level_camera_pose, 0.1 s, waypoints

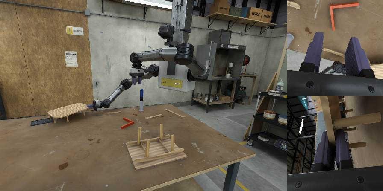R -507 436 1196, -87 5 -49, 4 100 2, 7. L -46 159 977, 1 100 0, -84 1 -54, 36. Base. Camera 519, 1 25 97, 100 -3 0
R373609549413505451504600502007 L488540494501600500416501446036 B500500500

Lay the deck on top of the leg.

R373611549413504451503600502000 L488540494500600500416500446036
